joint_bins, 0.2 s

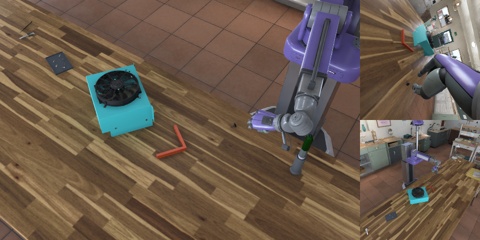R joints -15 82 71 -50 -100 76, 563 -18 148, -34 -32 -89, 37 -91 18, 8, tips 15 28 122, 15 67 123, 7 36 87, -9 31 78, -18 32 70. Torso joints 650. Base. Camera 1499 287 1344, -52 -37 -77, -58 81 0

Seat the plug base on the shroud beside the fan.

136 125 128 136 123 150 23 128 128 128 128 128 128 128 128 128 128 128 128 128 128 128 128 128 128 128
